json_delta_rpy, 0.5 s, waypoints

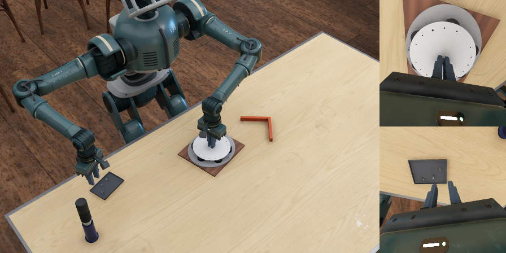R 313 -483 84, 0 0 -100, 47 -88 0, 26. L 438 -8 38, 1 -1 -100, -98 -20 -1, 5. Base. Camera 1393 -872 1432, -55 44 -71, 64 77 -2

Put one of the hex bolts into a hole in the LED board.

{"right": {"position": {"x": 0.1, "y": -0.2, "z": -0.3}, "rotation": {"roll": 0.0, "pitch": 0.1, "yaw": 0.0}}, "left": {"position": {"x": 0.0, "y": 0.0, "z": -2.0}, "grip": 0.20}, "base": {"forward": 0.0, "left": 0.2, "turn_left": 0.0}}
